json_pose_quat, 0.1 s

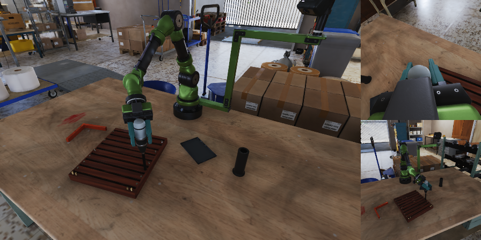R 517 111 194, 57 57 -58, 71 -71 0, 41. Camera 871 459 586, -72 -42 -54, -51 86 1
{"arm": {"position": [0.517, 0.111, 0.194], "rotation": [0.174, -0.822, -0.340, -0.422], "gripper": 0.041}}

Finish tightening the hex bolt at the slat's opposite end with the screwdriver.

{"arm": {"position": [0.517, 0.111, 0.186], "rotation": [0.175, -0.822, -0.340, -0.422], "gripper": 0.032}}
